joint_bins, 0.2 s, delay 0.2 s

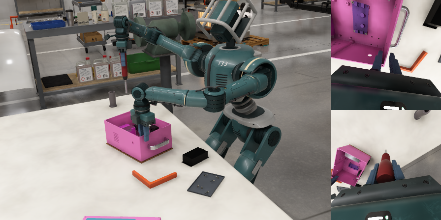R joints 132 64 -103 93 -71 112 64, 416 -378 328, 2 0 -100, -56 -83 -1, 34. L joints 89 16 -86 68 -93 93 -117, 553 69 117, 0 0 -100, -19 98 0, 20. Torso joints 299. Base. Camera 1201 1392 833, -46 -80 -38, -86 51 -5

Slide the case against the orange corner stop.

128 128 128 128 128 128 128 1 128 128 128 128 128 128 128 46 128 128 128 128
